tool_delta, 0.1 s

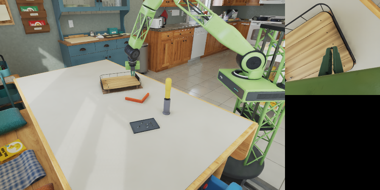R -83 528 1346, -3 93 36, 100 0 8, 6. Base. Camera 600, 0 47 89, 100 1 0

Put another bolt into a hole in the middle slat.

R498500510501500500494 B500500500
